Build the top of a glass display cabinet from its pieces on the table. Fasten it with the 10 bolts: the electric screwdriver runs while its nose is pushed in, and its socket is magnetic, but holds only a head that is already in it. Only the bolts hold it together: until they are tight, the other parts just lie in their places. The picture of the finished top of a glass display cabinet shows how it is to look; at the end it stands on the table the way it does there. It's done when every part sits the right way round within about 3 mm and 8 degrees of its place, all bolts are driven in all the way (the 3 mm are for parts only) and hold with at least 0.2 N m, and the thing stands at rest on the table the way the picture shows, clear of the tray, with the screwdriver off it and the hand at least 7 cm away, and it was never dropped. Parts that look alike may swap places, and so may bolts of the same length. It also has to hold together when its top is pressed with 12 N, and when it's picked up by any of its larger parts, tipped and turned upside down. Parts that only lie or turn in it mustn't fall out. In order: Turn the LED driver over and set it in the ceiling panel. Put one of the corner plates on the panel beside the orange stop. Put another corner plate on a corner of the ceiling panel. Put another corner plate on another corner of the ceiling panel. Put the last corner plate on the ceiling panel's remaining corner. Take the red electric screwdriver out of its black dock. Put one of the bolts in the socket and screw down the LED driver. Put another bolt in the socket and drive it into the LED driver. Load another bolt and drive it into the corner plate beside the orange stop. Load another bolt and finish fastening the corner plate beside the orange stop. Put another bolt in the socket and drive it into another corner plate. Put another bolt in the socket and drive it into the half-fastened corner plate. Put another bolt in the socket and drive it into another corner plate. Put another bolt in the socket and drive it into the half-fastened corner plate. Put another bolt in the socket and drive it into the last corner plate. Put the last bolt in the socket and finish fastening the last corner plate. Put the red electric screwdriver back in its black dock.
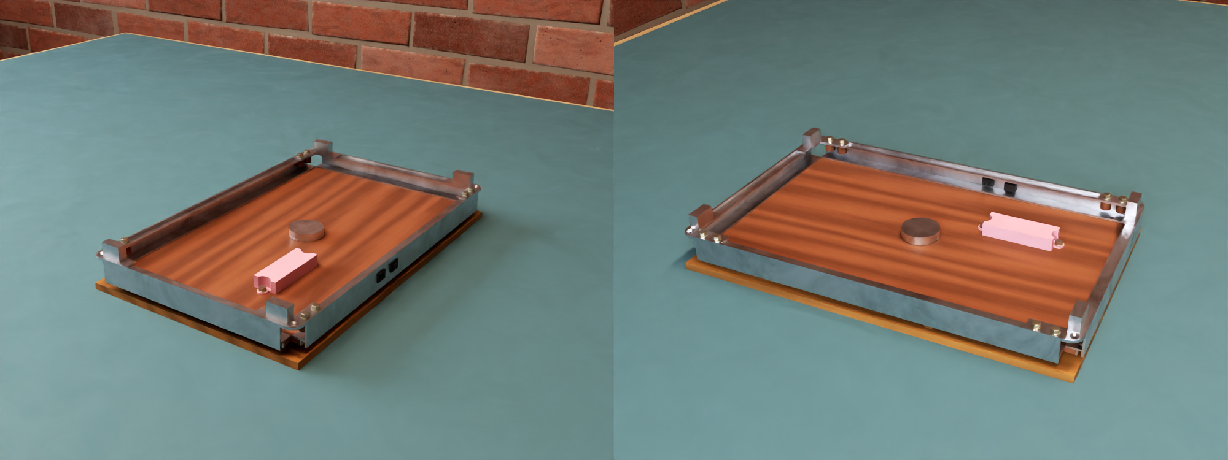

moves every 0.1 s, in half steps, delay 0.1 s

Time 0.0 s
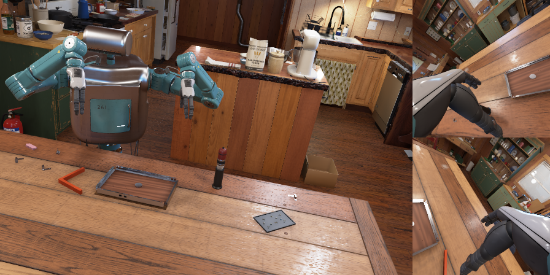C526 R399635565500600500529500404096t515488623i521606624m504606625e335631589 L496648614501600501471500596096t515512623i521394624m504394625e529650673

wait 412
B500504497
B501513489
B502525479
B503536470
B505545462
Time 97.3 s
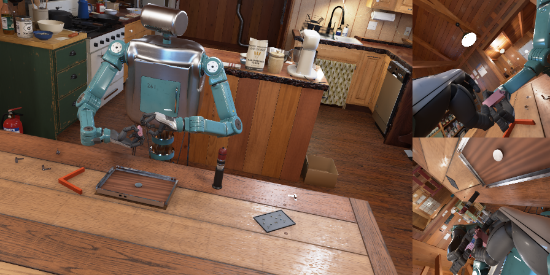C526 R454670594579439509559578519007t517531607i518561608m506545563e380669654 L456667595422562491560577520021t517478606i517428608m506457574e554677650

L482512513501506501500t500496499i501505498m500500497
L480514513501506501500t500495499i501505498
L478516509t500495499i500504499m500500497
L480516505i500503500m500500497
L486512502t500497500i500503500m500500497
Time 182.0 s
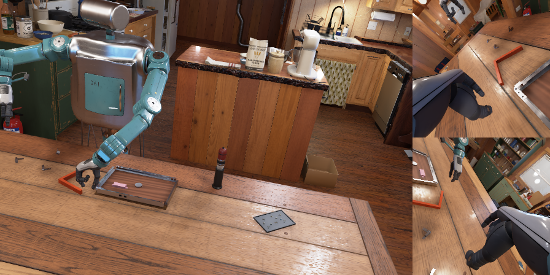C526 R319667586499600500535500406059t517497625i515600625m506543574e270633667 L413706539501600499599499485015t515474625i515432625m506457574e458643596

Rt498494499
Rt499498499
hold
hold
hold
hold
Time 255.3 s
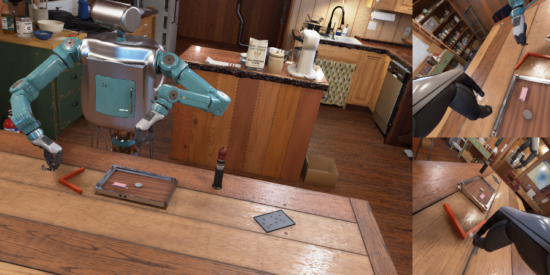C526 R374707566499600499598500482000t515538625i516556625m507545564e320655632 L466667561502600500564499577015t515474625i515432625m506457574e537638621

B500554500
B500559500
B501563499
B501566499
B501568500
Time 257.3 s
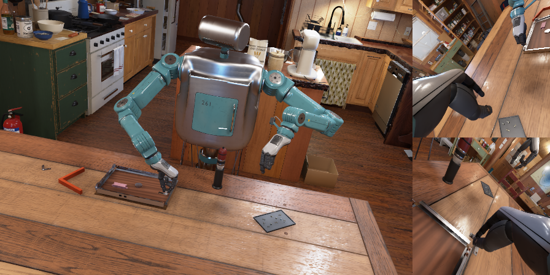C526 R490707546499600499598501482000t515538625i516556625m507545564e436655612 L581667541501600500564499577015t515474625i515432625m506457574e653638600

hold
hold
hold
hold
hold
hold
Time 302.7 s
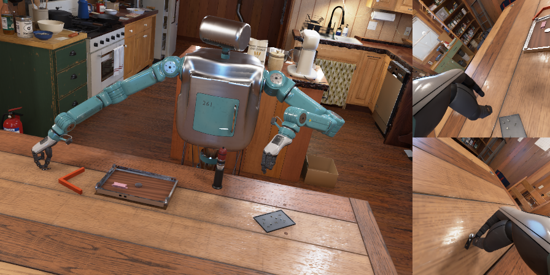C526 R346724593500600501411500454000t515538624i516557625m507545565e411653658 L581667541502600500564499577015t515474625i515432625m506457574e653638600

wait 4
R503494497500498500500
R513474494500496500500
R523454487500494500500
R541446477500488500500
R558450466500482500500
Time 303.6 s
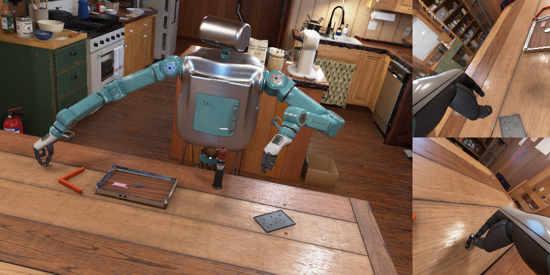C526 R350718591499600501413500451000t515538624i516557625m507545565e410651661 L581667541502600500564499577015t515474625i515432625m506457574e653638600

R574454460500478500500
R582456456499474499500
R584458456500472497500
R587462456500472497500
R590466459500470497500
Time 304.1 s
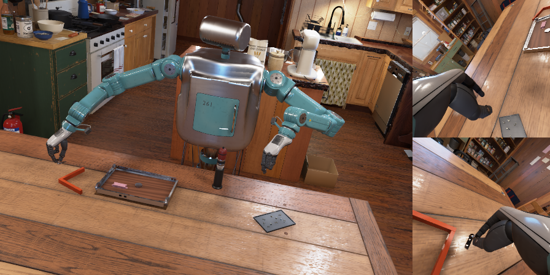C526 R372705579499600500428500431000t515538624i516557625m507545565e407645666 L581667541502600500564499577015t515474625i515432625m506457574e653638600

R594468464499468499500
R597468467499466499500
R599472470500464497500
R601474471500462497500
R600480474497460497500
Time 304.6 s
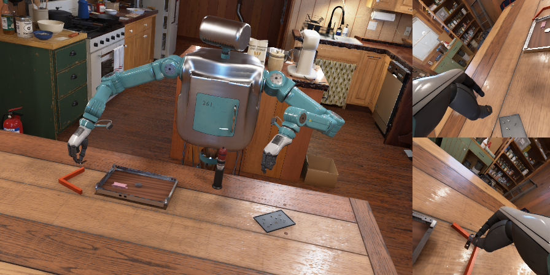C526 R396698571500600500450500414000t515538624i516557625m507545565e407644666 L581667541502600500564499577015t515474625i515432625m506457574e653638600

R602486478497458497500
R603488483497456497500
R603492488499454499500t502506498
R601498495499452499500
R602504499497450497500
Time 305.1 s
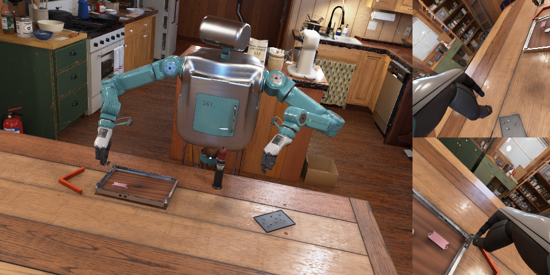C526 R423694566501600499487499401000t516538624i516557625m507545565e407646663 L581667541502600500564499577015t515474625i515432625m506457574e653638600

R603508507497448497500t501506498
R603512512497446497500
R602518518497444497500
R599522521497442497500t500506498
R598524525497442497500
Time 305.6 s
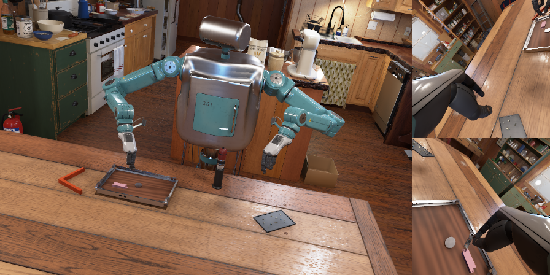C526 R451698569504600498536497407000t516538624i516556625m507545565e410650659 L581667541502600500564499577015t515474625i515432625m506457574e653638600

R598524528497442497500
R596524532496440498500
R596522535496438498500
R596520535496436498500
R593516532497438500500
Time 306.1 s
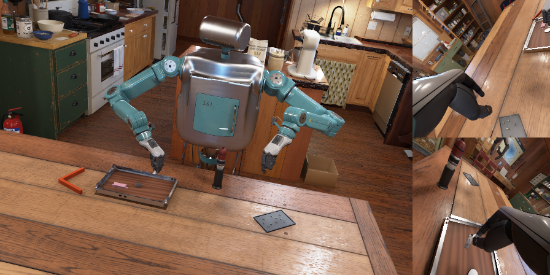C526 R479705579506600497583494445000t516538624i516556625m507545565e416659651 L581667541502600500564499577015t515474625i515432625m506457574e653638600

R588514526497442500500
R573518521497452500500
R554526515499464499500
R533534510499478499500
R515534505500490500500
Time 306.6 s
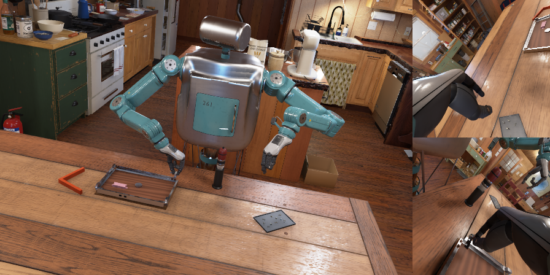C526 R496711584507600498598493481000t516538624i516556625m507545565e424666642 L581667541502600500564499577015t515474625i515432625m506457574e653638600

R506520503500496500500
R501506501
hold
hold
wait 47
R499504499500502497500
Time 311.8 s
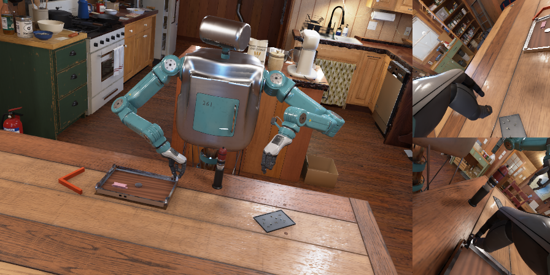C526 R497713584507600498598493482000t516538624i516556625m507545565e425666642 L581667541502600500564499577015t515474625i515432625m506457574e653638600

R497508500500502492500
R496510501500502492500
R497510500500502494500
R500508500
R500506500
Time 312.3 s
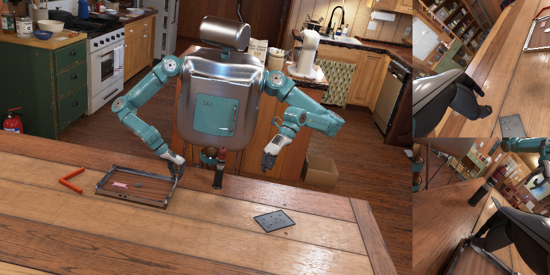C526 R496715584512599498597488481000t516538624i516556625m507545565e425667644 L581667541502600500564499577015t515474625i515432625m506457574e653638600

hold
R500504500
R500504500
R499504501
R499504501
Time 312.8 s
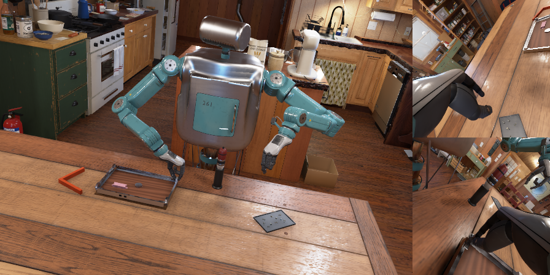C526 R496716584512599498597488481000t516538624i516556625m507545565e425667645 L581667541502600500564499577015t515474625i515432625m506457574e653638600

R500500500i501493498
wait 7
R500502503
R500504506
R500504508
Rt501505499
R497504503
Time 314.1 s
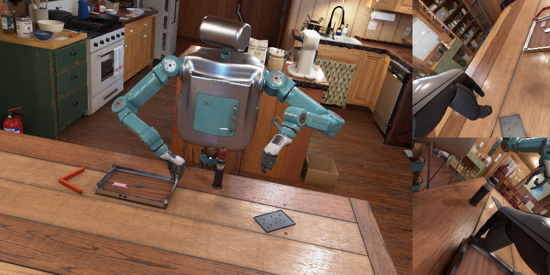C526 R496716585512599498597488481000t515538624i516556626m507545565e425667645 L581667541502600500564499577015t515474625i515432625m506457574e653638600

R494504503501500501500
R494504503
R493506501501500504500
R494504500503500506500
R496502501501500507500
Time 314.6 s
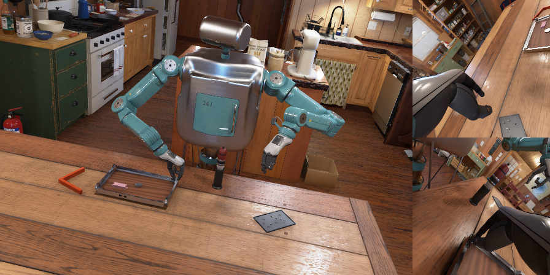C526 R496717585511599499597489481000t515539624i516558626m507545565e424667645 L582667541502600500564499577015t515474625i515432625m506457574e653638600

Rt501503499
hold
R497502500
R501502499t500505498
R503502497
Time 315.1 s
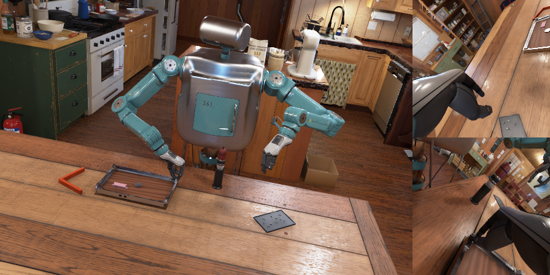C526 R496717585508600499598492481000t516541624i516556625m507545565e424667645 L581667541502600500564499577015t515474625i515432625m506457574e653638600

R503502497
R500500497t500505499
R499500496i501496499
R499500496501500501500
R500500497500500503500
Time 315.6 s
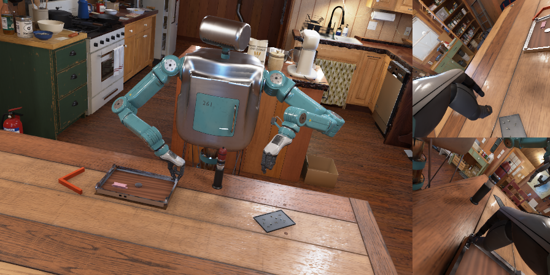C526 R496717585508600499598492481000t516541624i516555625m507545565e425667644 L581667541502600500564499577015t515474625i515432625m506457574e653638600

R501502499501500504500
R501502501501500504500i500495498
R501502501500500503500
hold
hold
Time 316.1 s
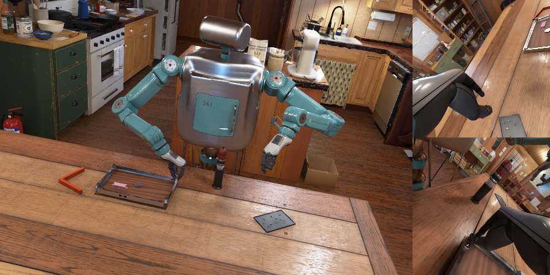C526 R496717585505600499598495481000t516541624i516555625m507545565e425667643 L581667541502600500564499577015t515474625i515432625m506457574e653638600

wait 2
Ri501496499
Rt500502499i500498499
Rt500499500i500501500
hold
Rt500498500i500502500
Rt500498500i500503500
Rt500495500i499505500m500500501
Rt500489500i499512500m500498503
Rt500489500i499510500m500499504
Ri500506500m500500502
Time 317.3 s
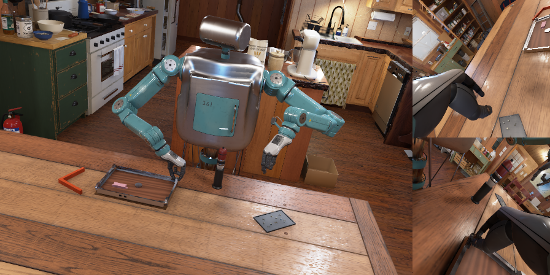C526 R496717585505600500598495481007t516532624i515564625m507544567e425667643 L581667541502600500564499577015t515474625i515432625m506457574e653638600

Rm500498504
Rm500498504
hold
Rm500500502
hold
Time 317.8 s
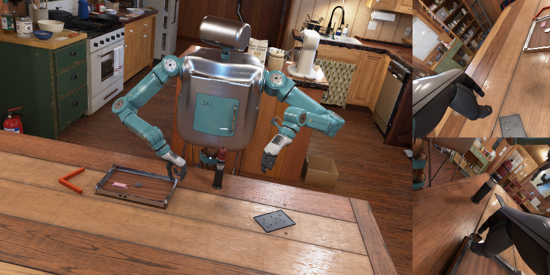C526 R496717585505600500598495481013t515526624i516568625m507542572e425667643 L581667541502600500564499577015t515474625i515432625m506457574e653638600

Rm500501501
hold
Rm499501501
Rm499501501
Rm500501501
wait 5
R499498499
R499486496
R498470489
R497466476500500503500
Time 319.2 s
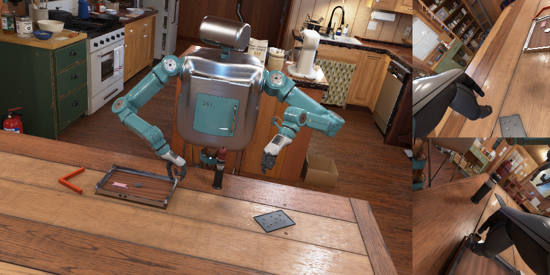C526 R496715584505600499598495481014t515526624i516568625m507543574e425666642 L581667541502600500564499577015t515474625i515432625m506457574e653638600

R495470462
R493476450501500504500
R490478444501500504500
R491480446498500504500
R491484449498500504500
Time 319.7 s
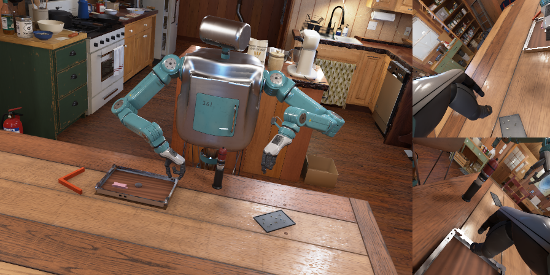C526 R494709574502600500598498480014t515526624i516568625m507543574e427665634 L581667541502600500564499577015t515474625i515432625m506457574e653638600

R492488456
R492490464500500503500
R495494480
R499498493
hold
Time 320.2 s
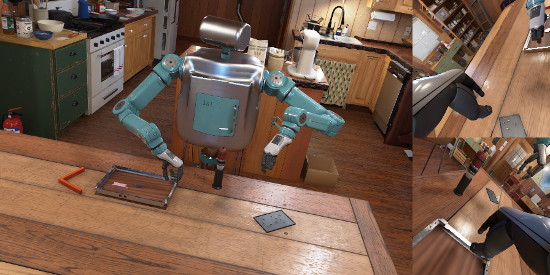C526 R492705564500600500598500481014t515526624i516568625m507543574e430663626 L581667541502600500564499577015t515474625i515432625m506457574e653638600

hold
R500500500
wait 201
Rt500496501i500505501m499500504
Rt499484503i501517503m499505523
Rt499471501i504529501m497528544
Rt500468498i506528499m498551545
Rt501476497i506520497m498553527
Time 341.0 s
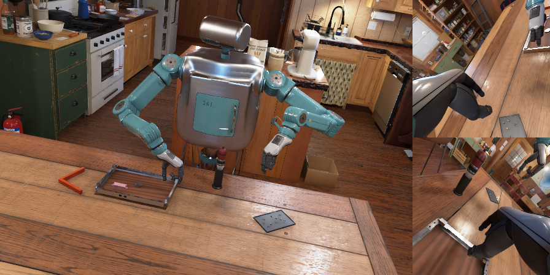C526 R492706564500600499598500480040t515511627i517585628m505549599e430663626 L581667541502600500564499577015t515474625i515432625m506457574e653638600

Ri505511497m502533507
Rm503518500
hold
hold
hold
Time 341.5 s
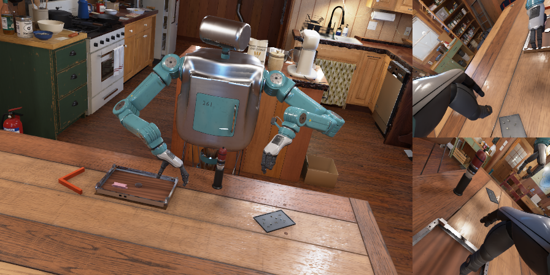C526 R492705564500600499598500480096t516488623i524602625m506605626e430663626 L581667541502600500564499577015t515474625i515432625m506457574e653638600

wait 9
R504490502
R513468502500498500500
R527450506500496500500t500510502i500497500m500495500
R543442515500494500500i500492500m500490500
R558442520500492500500m500489500
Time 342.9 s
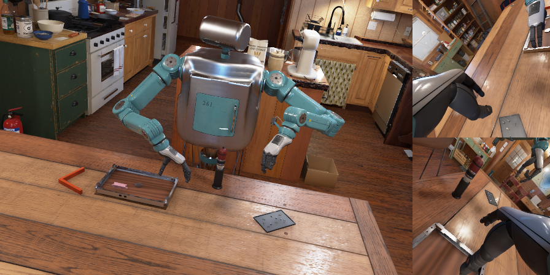C526 R496698565500600499598500482093t516492624i523599626m506603626e431661623 L581667541502600500564499577015t515474625i515432625m506457574e653638600

R571442519501490499500t499504500i500499499m500496500
R578444521501488499500i500500499m500497500
R581444524501486499500t500503500i500501500
R582444525500488500500t500505501i500498500m500497500
R582446528500488500500t500506500i500498500m500497499
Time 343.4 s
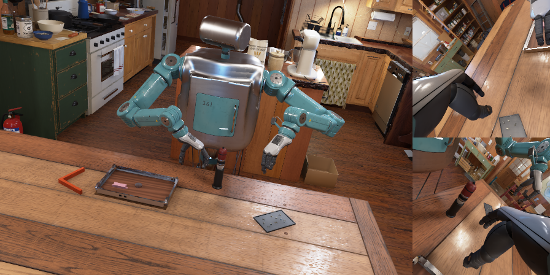C526 R513684570500600500600500491080t515499625i523594626m506595626e439660614 L581667541502600500564499577015t515474625i515432625m506457574e653638600

R579448531500486500500t500505500
R578454532500486500500t500497499i500501500m500501500
R573460533500488500500
R566470537500490500500
R556476538500490500500
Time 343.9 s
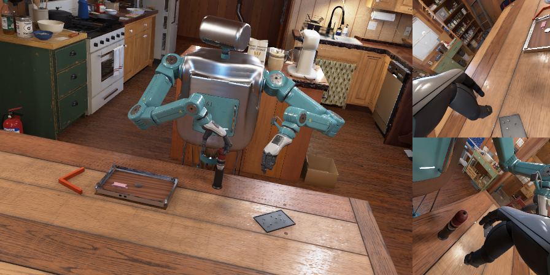C526 R534672578499600499600501503077t515502625i523594626m506593625e453656603 L581667541502600500564499577015t515474625i515432625m506457574e653638600

R545482535500490500500
R531488526t500499500
R515496513
R504500504501498499500
hold
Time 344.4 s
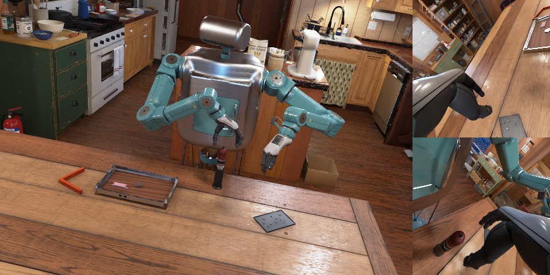C526 R545668586499600499600501509080t515499624i523594626m506594625e462655599 L581667541502600500564499577015t515474625i515432625m506457574e653638600

hold
hold
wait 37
Rt500502500m500499500
R497508511t500505500i500497500m500495500
R493518528t500506500i500496500m500494500
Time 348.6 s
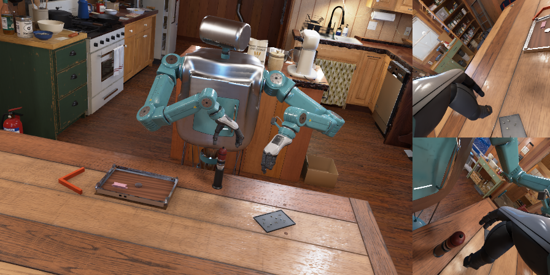C526 R545668586500600500600500510079t515500624i523594626m506593625e461655600 L581667541502600500564499577015t515474625i515432625m506457574e653638600

R494530535t500510500i500491500m500490500
R497542530t500505500i500490500m500495500
R498556518t500505500i500497500m500495500
R498564507t500503500i500497500
R499566501t500503500i500500499
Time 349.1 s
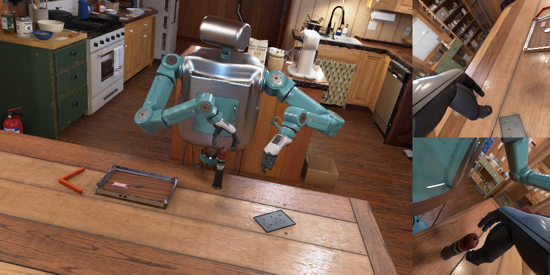C526 R543679593500600500600500510060t515509624i523585626m506584626e457662606 L581667541502600500564499577015t515474625i515432625m506457574e653638600

R500564500t500506500i500497500m500497500
R501556501t500507500i500497500m500496499
R500548503t500499500i500499500m501500500
R500530503m500502500
R499512501t500496500
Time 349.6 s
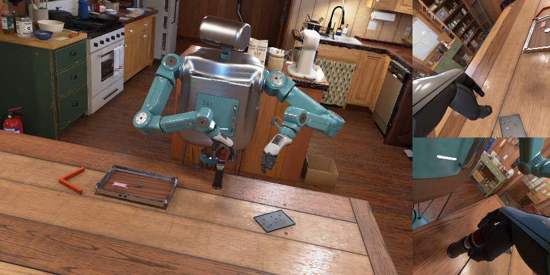C526 R543693593500600500600500510052t515514624i523582625m506581625e456667612 L581667541502600500564499577015t515474625i515432625m506457574e653638600

Rm500501500
R500500500
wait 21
R500502500t500501500
R501504499t500505500i500498500m500498500
R504506499t500507500i500497500m500497500
